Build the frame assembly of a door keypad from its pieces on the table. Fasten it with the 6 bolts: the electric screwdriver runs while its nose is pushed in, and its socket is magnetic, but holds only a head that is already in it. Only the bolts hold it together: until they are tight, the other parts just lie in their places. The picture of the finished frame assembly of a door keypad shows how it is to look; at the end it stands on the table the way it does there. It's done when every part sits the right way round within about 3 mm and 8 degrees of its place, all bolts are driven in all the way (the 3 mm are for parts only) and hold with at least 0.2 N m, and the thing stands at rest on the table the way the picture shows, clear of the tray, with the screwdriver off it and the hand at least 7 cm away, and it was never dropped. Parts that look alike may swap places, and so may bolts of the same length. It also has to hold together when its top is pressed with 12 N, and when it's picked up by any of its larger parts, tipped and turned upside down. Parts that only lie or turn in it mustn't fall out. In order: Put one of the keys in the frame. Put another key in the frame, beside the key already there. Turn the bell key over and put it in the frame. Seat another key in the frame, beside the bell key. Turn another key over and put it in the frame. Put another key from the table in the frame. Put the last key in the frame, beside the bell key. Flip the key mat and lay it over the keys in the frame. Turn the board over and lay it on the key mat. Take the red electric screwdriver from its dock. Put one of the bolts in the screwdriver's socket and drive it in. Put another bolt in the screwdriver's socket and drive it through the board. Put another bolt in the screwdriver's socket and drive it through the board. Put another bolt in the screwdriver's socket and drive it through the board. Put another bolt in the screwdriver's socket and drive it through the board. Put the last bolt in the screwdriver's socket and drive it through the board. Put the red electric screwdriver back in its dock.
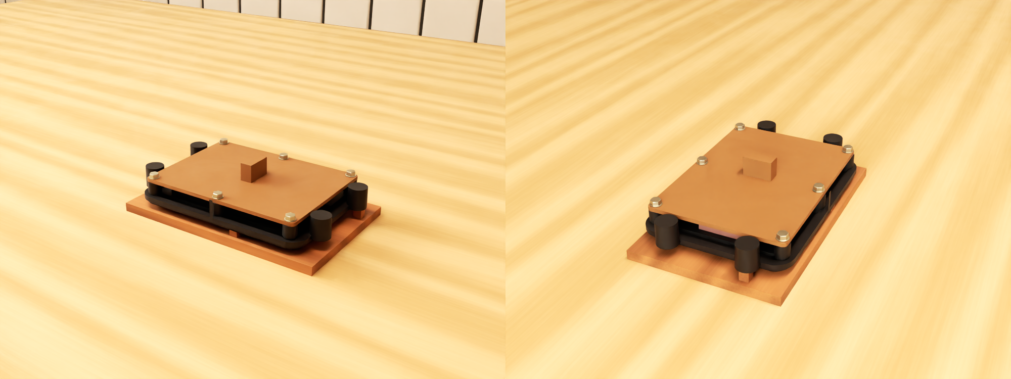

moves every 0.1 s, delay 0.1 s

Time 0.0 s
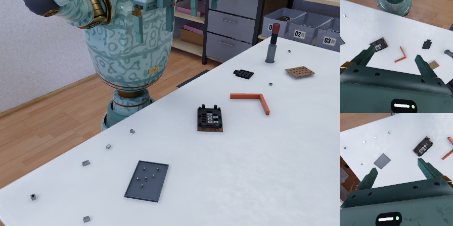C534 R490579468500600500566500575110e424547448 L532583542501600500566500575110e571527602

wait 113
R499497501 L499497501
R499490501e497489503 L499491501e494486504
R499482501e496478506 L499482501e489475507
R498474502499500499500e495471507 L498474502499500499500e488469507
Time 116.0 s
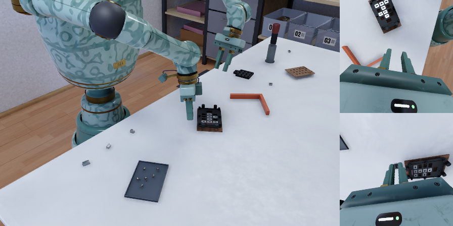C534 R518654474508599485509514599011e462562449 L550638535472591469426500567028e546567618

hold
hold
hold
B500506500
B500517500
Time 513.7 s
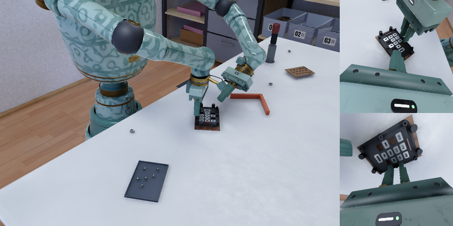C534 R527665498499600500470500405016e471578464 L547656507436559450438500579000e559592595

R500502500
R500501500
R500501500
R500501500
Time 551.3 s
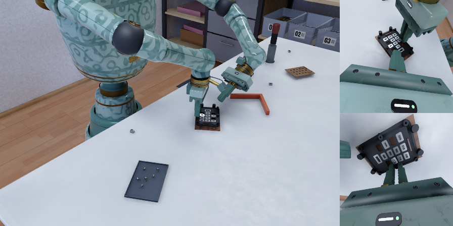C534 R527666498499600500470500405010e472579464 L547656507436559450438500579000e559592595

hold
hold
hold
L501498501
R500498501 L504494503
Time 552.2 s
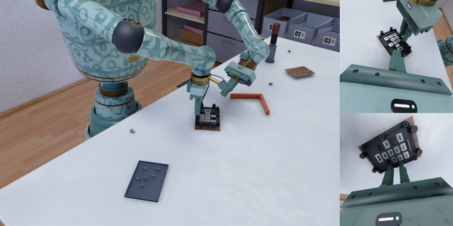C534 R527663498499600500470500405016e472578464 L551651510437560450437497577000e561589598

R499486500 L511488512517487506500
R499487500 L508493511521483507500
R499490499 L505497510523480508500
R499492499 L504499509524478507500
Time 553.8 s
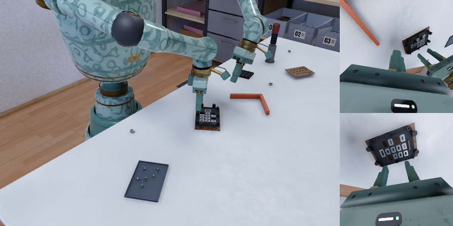C534 R528656498499600500487500401056e472572462 L562646526467591474447460425000e566568606

R505500499500467500540 L505500509515469500500
R506499499501465500525 L505499509514469499500
R506499500501465500500 L505499509514469499500
R506500499500465499500 L504499509513468499500
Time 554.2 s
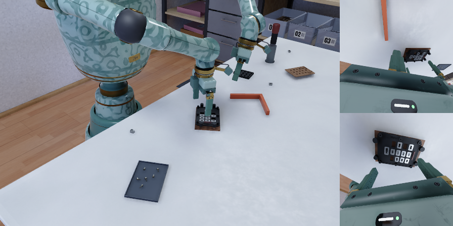C534 R530657497499600501535501406109e474571464 L564646530477596481487478403000e567565606

R506500499500465499500 L504500509512468498500
R506500499500465499500 L505499509511468496500
R506500499500465500500 L505499508510468496500
R506500499500465500500 L505499509509468496500
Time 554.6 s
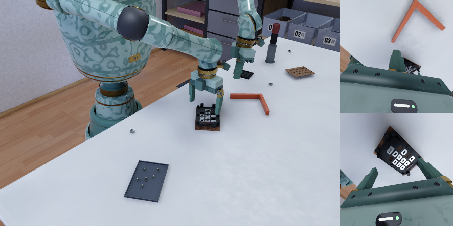C534 R532657497500600500573500432109e475570466 L566647533487598489528493404000e567564606

R506500500500467499500 L505500509508469495500
R506500499500471499500 L504500508506472495500
R504500499500477500500 L502500506505479496500e501497497
R503500500500484500500 L502500505503486497500
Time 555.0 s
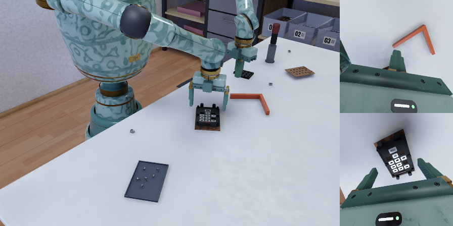C534 R535657497500600500597500477109e477569469 L569647537497600497570500428000e567563605

R501499500500490500500 L501499502502492498500
R500499500 L500499501501496499500
hold
hold
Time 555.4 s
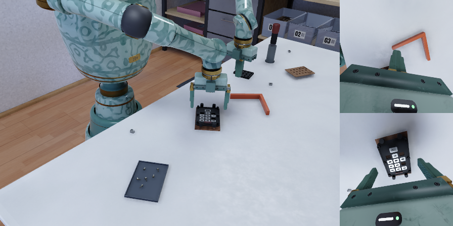C534 R536657496500600500599500490109e477569469 L569647538500600499577500436000e567563605

hold
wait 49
R500499500500500500490
R500501501
R499503501
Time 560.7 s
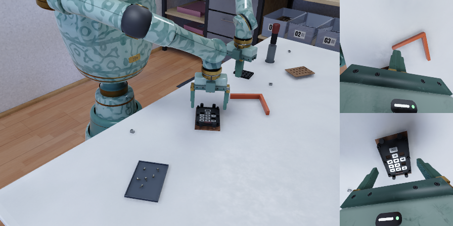C534 R536657496500600500599500490099e477569469 L569647538500600499577500436000e567563605

R499508501
R500511500
R500514501
R499516501
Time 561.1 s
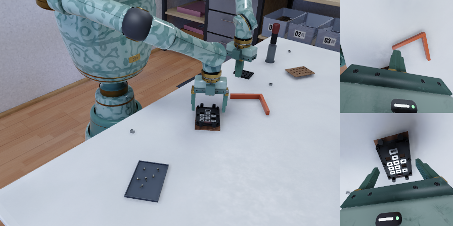C534 R536661497500600500599500490099e478572471 L569647538500600499577500436000e567563605

R499514500
R500511500
R500507500
R500505500
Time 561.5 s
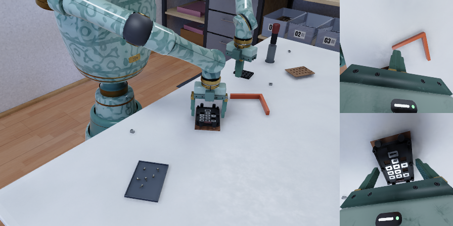C534 R536667497500600500599500490099e478576473 L569647538500600499577500436000e567563605

hold
hold
R500499500500500500491
hold
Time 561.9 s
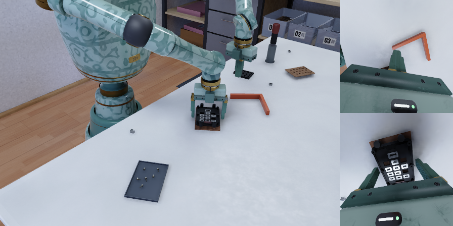C534 R536668497500600500599500490099e478577473 L569647538500600499577500436000e567563605

hold
hold
R499500500500500499491
hold
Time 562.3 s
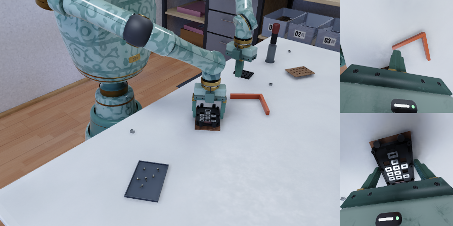C534 R536668497500600500599500490088e478577473 L569647538500600499577500436000e567563605

R499500500500500500500
hold
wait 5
R499500500500501500500
R500500500500503500500
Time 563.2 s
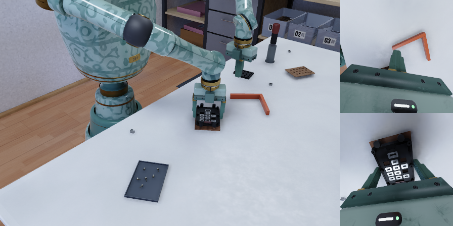C534 R536668497500600500599500490088e478577473 L569647538500600499577500436000e567563605

R500500500500505499500
R500500501500509499500
R500500501500512500500
R500500501500514500500
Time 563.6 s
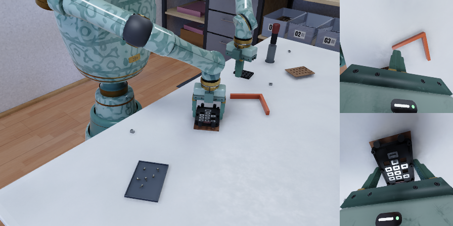C534 R536668497500600500598500482088e477577473 L569647538500600499577500436000e567563605

R500500500500515499500
R500500499500516499500
R501500500500516500500
R501500501500516500500
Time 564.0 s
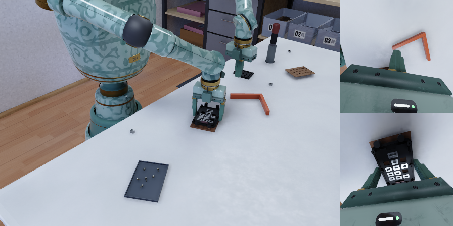C534 R536668497500600500592500462088e477577473 L569647538500600499577500436000e567563605

R500500501500515499500
R500500500500514499500
R500500500500511500500
R500501500500508500500
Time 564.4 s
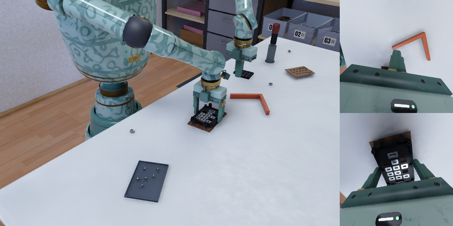C534 R536668497500600500582500443088e477578473 L569647538500600499577500436000e567563605

R500501500500505499514
R499501500500503499512
hold
R500499500
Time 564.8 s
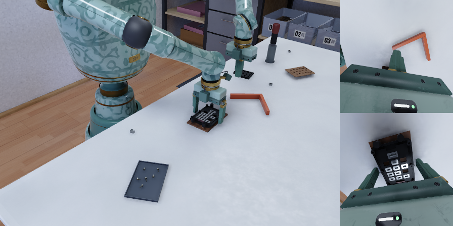C534 R536668497501600500577500436100e477578473 L569647538500600499577500436000e567563605

R500498500
R500496500
R500492500
R500486500
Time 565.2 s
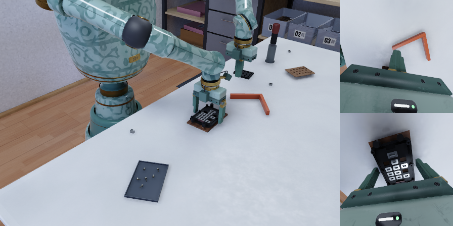C534 R536668497501600500577500436100e477578473 L569647538500600499577500436000e567563605

R500482499
R499480499
R499481499
R499487500
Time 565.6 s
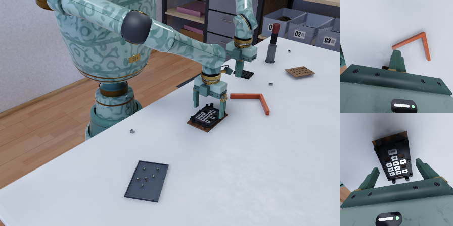C534 R536661496501600500577499436100e477573470 L569647538500600499577500436000e567563605

R500492501
hold
hold
hold
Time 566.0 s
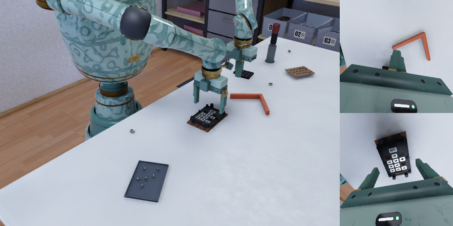C534 R536657496501600500577500436100e477570469 L569647538500600499577500436000e567563605

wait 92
R499499500501500499460
R498499500504500497460
R497499500509499493460
R496498500514499489460
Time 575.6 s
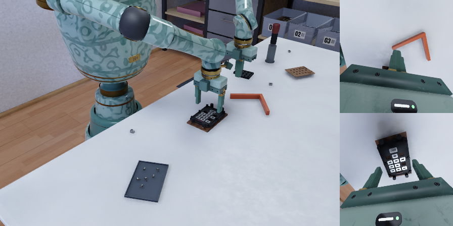C534 R536657497503600503577500436068e476570467 L569647538500600499577500436000e567563605

R495498500519500485460
R494498500524500482470
R493497501526500480500
R493497501527500479500
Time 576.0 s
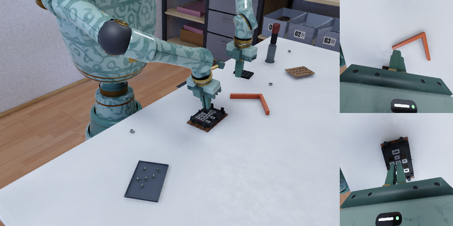C534 R534656497519595524577500437005e462577452 L569647538500600499577500436000e567563605

R494497501527499478500
R494498500527500478500
R494499499526500479500 L497500498
R494501500524500480500 L493502494
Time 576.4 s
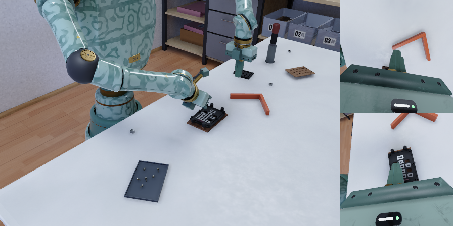C534 R532655497544570557578501438000e440595445 L569647538500600499577500436000e567563605

R496503501520501483500 L487504488
R498507503515501487500 L481505483
R500510504510500492500 L477506478
R502511504 L474508475
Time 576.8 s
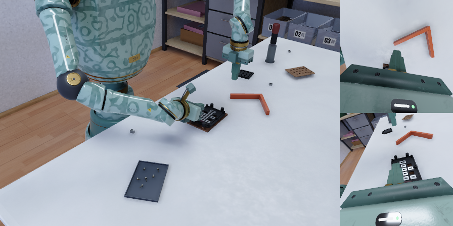C534 R530656497558536573578500438000e430611454 L565648534500600499577500436000e567564600

R502509504 L473508472500499500500
R501507503 L472507472e496507467
R501504501 L471507472
L471509472
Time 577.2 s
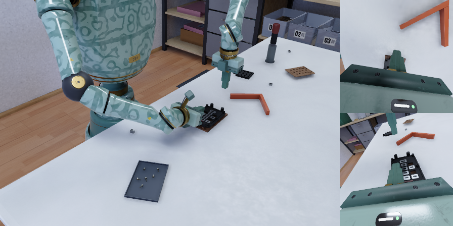C534 R530660498560528575578500438000e432615459 L553652522500600500578500437000e566568587

L472511473
L476511475
L480511479
L484512484499499500500
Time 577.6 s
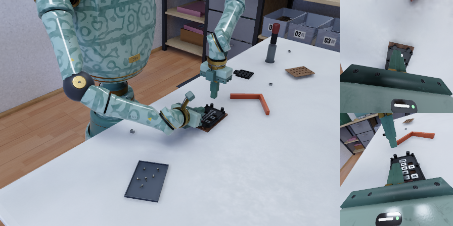C534 R531661498560528575578500438000e433615459 L541656510500600500578500437000e562573573

L489513489
L493512493
L495509495
L497505497
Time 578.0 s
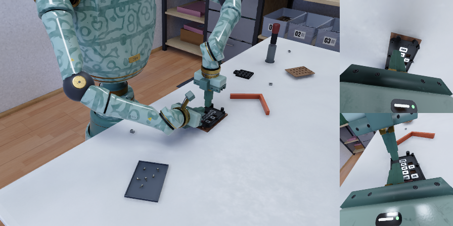C534 R531661498560529575578500438000e433615459 L537661505500600500578500438000e559577567

L498503499
L499501500
hold
hold
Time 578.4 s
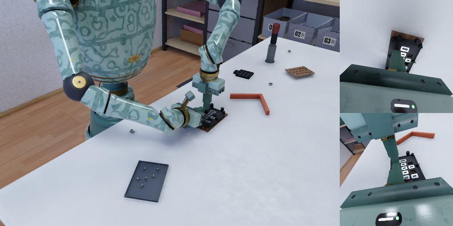C534 R531661498560529575578500438000e433615459 L535663504500600499578500438000e558579566

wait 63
R499500501
R499501501 L499500500
L499501500
R500502501 L499502500
R500503501 L499503499
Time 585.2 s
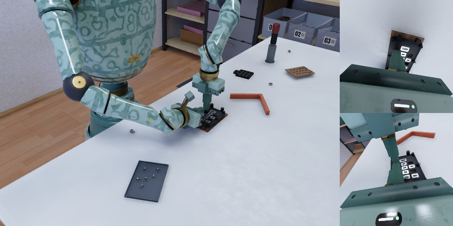C534 R530661498560529575578500438000e432615459 L535664504500600499578500438000e558579566

R500503501 L499504499
R500502500 L499503499
R500502501 L499502499
hold
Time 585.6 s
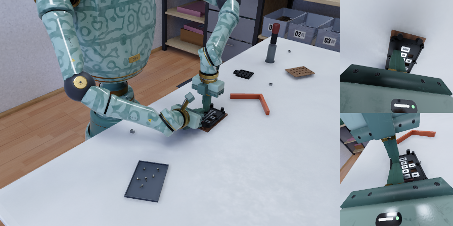C534 R531662499560528575578500438000e433615460 L535665503500600499578500438000e557580566

L500501500
R500500500
hold
hold
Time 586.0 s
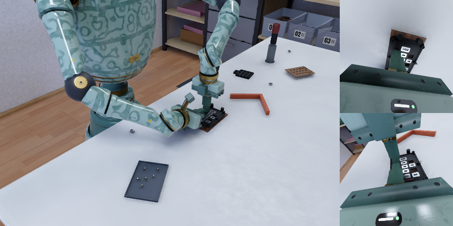C534 R531663499560528575578500438000e433615460 L535666503500600499578500438000e557580565

hold
hold
R499500500
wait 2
R500500500
hold
R500501500
hold
R500502500
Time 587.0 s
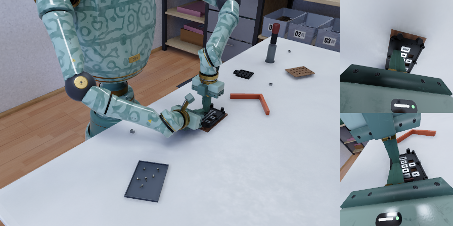C534 R531663499560529575578500438000e433616461 L535666503500600499578500438000e557580565

hold
R500500500
R499499500
hold
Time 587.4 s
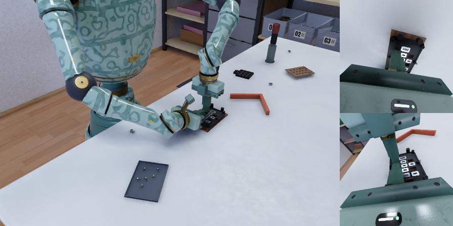C534 R531664499560528575578500438000e434616461 L535666503500600499578500438000e557580565

hold
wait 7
L500501500
hold
L499502500
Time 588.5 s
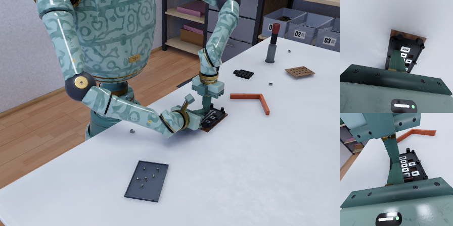C534 R531664499560529575578500438000e433616461 L535666503500600499578500438000e557580565

hold
L500501501
L500501501
L500500500
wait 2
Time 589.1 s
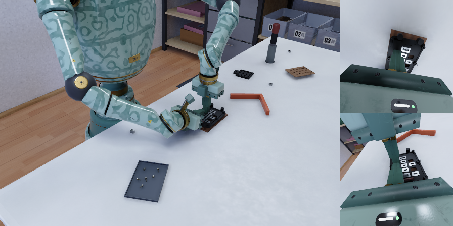C534 R530664499560529575578500438000e433616461 L535667503500600499578500438000e557581565

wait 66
R500500500 L499500501
hold
R500500501 L499500500
L498500499
R501500502
hold
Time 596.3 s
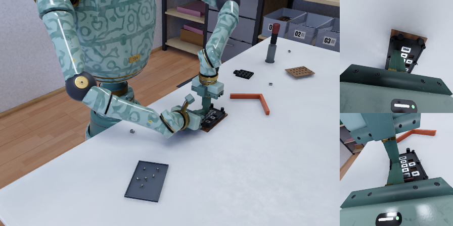C534 R531664499560528575578500438000e434616461 L535667503500600499578500438000e557581565

R501500501 L499500499
R500500501
hold
hold
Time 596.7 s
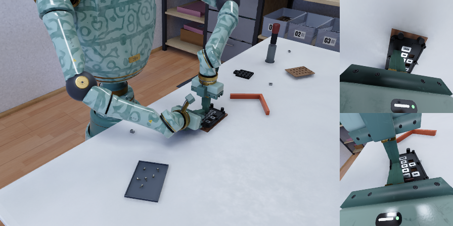C534 R531664499560529575578500438000e434616461 L534667503500600499578500438000e556581565

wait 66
R501500501
L499500500
R501501502
hold
R502501502 L499500499
hold
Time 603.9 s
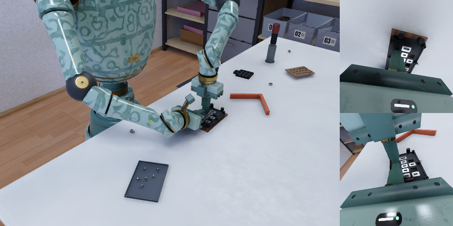C534 R531664499560528575578500438000e434616461 L534667503500600500578500438000e556581565

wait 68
R501500502 L499499499
hold
R502499502 L498499498
R502498502 L498498498
R501497502 L498497498
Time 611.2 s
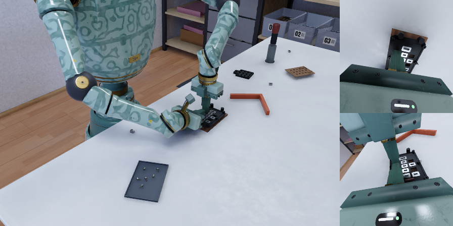C534 R531664499559529575578500438000e434616461 L534667503500600500578500438000e556581564

L499496498
R501497503 L499496499
R501496503 L499496499
R501496502 L499496499
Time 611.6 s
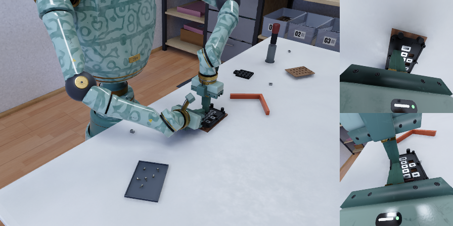C534 R531663499560529575578500438000e434615461 L534666502500600500578500438000e557580565

R500497501 L499497500
L500497500
R499498500
R500498500 L500498501
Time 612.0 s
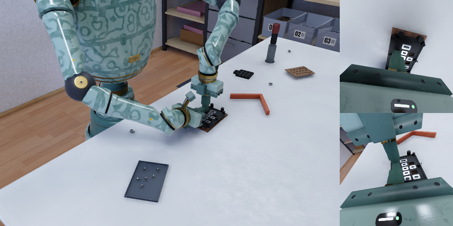C534 R531662500560529575578500438000e433615460 L534664502500600499578500438000e557580565

hold
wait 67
L500500500
R499500500 L500501501
R499501498501500499500 L501502501
